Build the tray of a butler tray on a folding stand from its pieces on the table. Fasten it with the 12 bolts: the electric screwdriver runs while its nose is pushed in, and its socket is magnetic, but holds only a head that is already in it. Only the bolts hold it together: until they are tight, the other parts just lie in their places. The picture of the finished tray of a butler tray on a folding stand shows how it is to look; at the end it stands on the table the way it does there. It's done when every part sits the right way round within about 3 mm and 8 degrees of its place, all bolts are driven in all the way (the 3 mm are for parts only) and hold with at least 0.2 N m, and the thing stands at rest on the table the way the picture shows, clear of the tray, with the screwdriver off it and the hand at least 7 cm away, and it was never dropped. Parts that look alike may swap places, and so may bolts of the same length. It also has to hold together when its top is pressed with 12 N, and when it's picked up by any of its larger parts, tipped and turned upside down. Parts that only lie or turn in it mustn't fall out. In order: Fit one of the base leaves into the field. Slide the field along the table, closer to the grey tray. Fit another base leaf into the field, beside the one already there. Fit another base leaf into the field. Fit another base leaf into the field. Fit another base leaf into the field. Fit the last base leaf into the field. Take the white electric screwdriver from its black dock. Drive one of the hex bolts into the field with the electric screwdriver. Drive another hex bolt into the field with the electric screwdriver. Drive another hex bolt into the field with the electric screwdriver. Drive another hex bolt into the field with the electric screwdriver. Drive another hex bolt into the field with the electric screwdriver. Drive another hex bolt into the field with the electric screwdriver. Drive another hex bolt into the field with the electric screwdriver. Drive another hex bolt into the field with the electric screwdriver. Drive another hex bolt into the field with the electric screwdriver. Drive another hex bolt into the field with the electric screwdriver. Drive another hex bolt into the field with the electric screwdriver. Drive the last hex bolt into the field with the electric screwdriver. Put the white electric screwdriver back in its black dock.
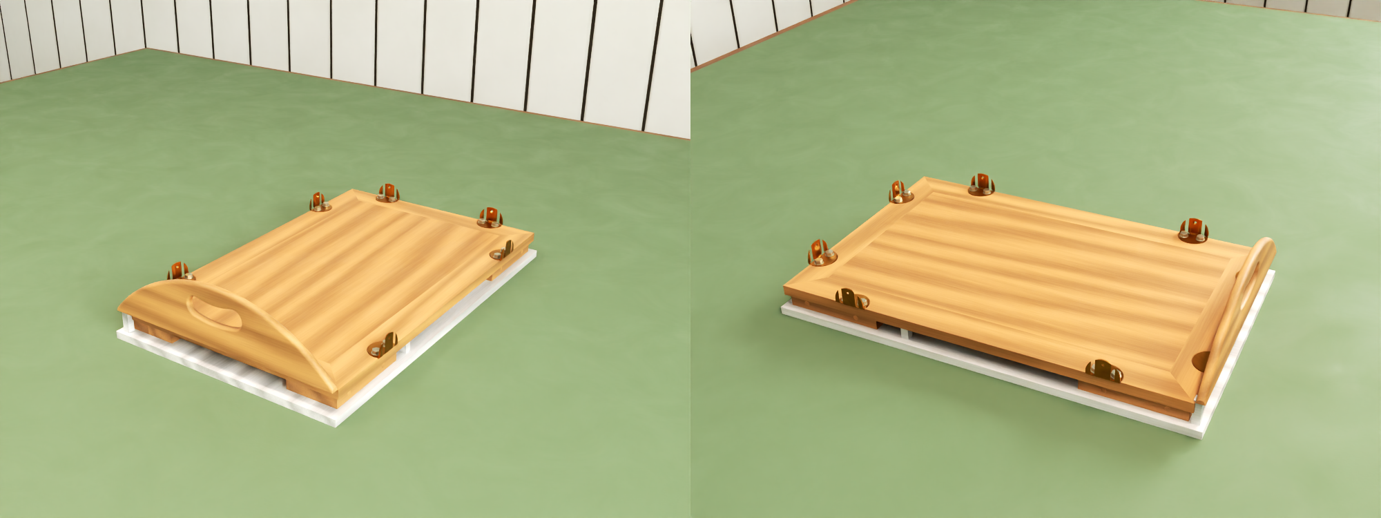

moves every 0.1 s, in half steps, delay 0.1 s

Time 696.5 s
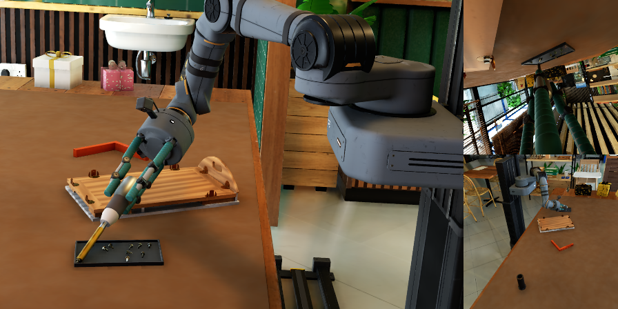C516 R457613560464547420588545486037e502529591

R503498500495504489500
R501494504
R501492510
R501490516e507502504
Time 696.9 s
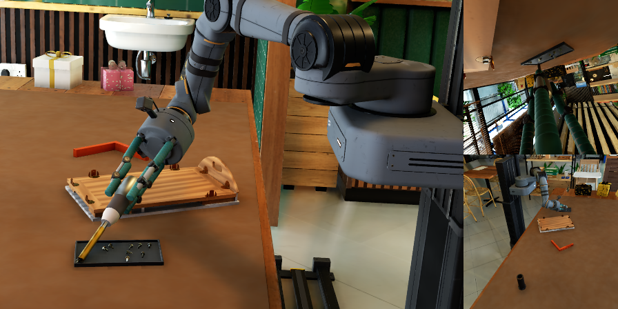C516 R457613560465547419590541485037e501529592

R504490521
R506496527
R506500524499502501500
hold
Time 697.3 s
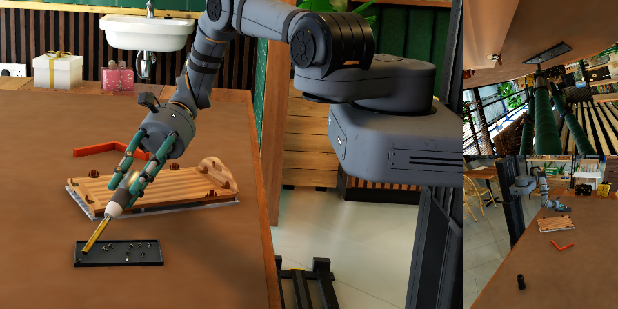C516 R458611564465547419590541485037e502529594

R501498501
hold
hold
hold
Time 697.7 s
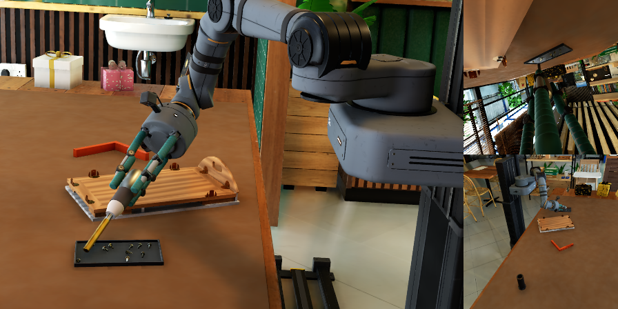C516 R458611566464547419590542484037e503530595

hold
hold
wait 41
R500494500501500499500
R497486497504498499500
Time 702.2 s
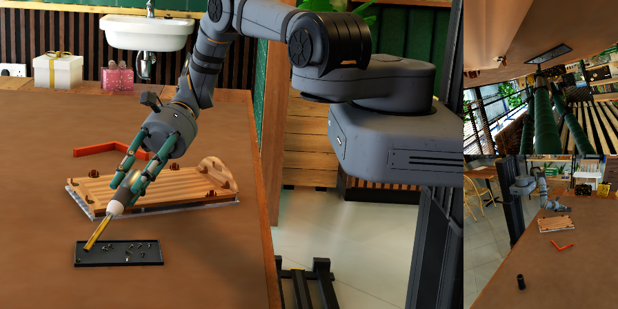C516 R458611566464547419590542484037e503530595

R497476491510496499500
R498466486518496499500
R495454480524496499500
R494446473528494498500
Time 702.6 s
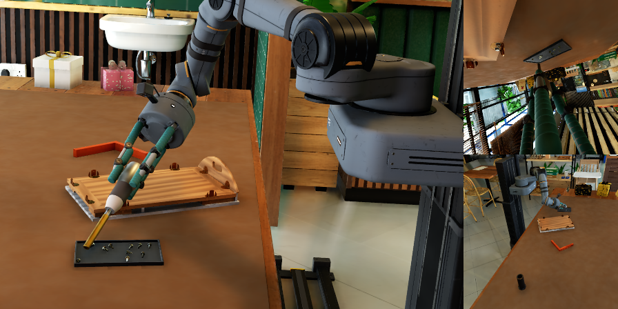C516 R458607564466554423590542490037e503521589

R492446471531490495500
R488450473534490495500
R487456471534490495500
R485460467531490495500
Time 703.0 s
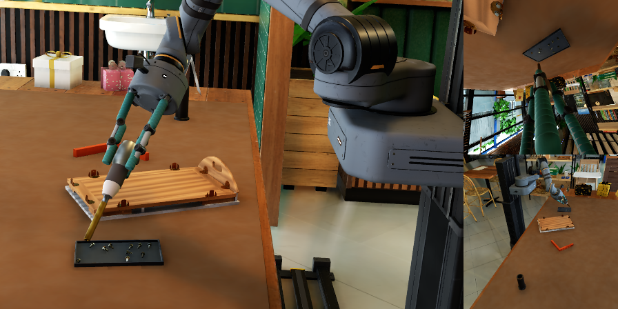C516 R456596559472573437592540505037e506503572

R484464463530488494500
R481470463531488492500
R480474461533488494500e504474422
R480478458533488494500
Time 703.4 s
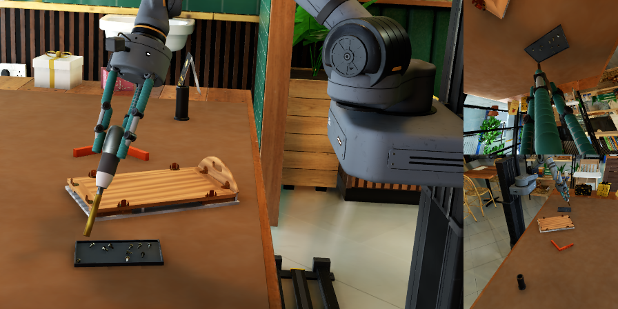C516 R452588551480587455592532521037e507492554

R482484457531488492500
R480488456530488491500
R480496456531486490500
R480498453530484491500
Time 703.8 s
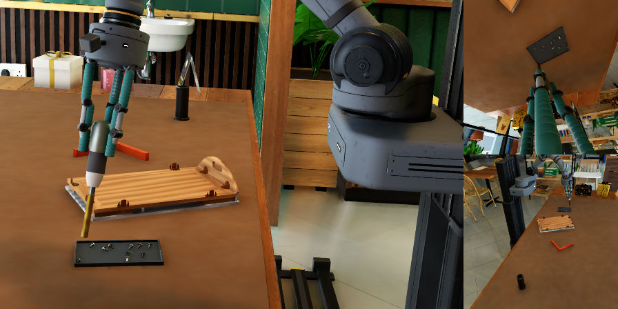C516 R448585542489597477591519536037e506489539

R482498454527484494500
R486498461521486494500
R488498473517486495500
R492498483509488497500
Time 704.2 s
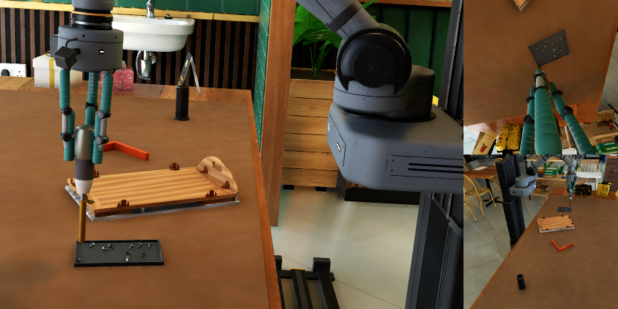C516 R444585532497600497587504549037e501491527

R496496490504490499500
hold
hold
hold
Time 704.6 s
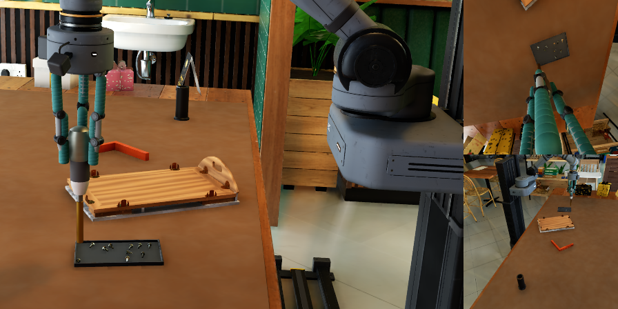C516 R443585530499600502583500555037e500491524

hold
hold
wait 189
R499504499
R499510496
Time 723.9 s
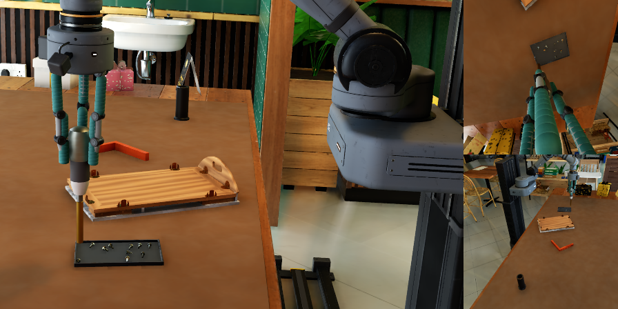C516 R443585530499600502583500555037e500491524

R499518493
R499524493
R500522494
R503518497
